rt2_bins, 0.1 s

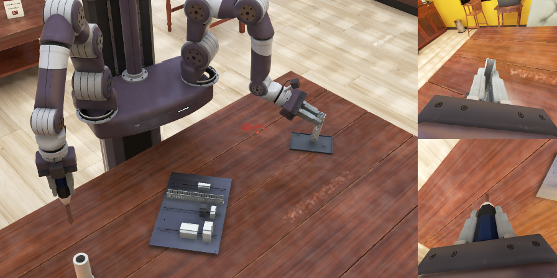R 333 -401 218, 0 0 -100, 32 95 0, 33. L 392 446 151, 73 56 -38, 45 -82 -35, 15. Base. Camera 1382 -608 1218, -65 41 -64, 53 85 1

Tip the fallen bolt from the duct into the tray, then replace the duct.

0 128 128 128 128 128 128 254 133 132 129 122 138 128 233 128 128 128
